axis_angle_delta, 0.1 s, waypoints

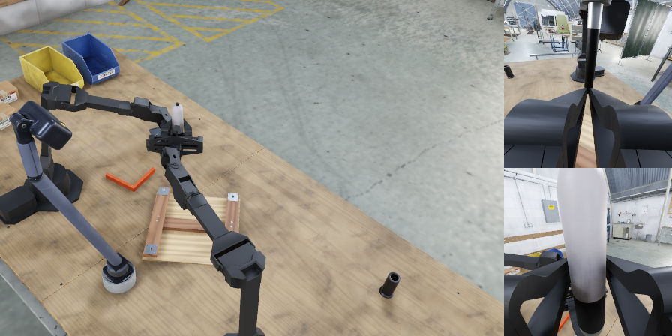R 293 51 444, 71 70 -2, 70 -71 1, 32. L 286 47 285, -44 -87 -23, -89 45 0, 2. Camera -453 -778 1339, 59 43 -69, 66 -74 10

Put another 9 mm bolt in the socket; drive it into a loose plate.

right position: -0.1 0.0 0.0; rotation: 0.40 -0.32 -0.86 0.8; gripper: 2.1
left rotation: 0.26 0.10 0.96 0.8; gripper: 0.4
